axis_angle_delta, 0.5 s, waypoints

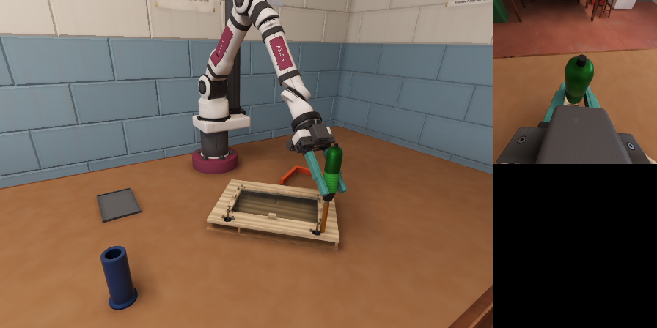R 542 16 153, 74 -15 -65, -21 -98 0, 32. Camera 873 -397 426, -78 48 -40, 52 86 2

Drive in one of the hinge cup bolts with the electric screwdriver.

position: 0.1 0.0 -0.2; rotation: -0.73 -0.67 -0.09 0.3; gripper: 0.0
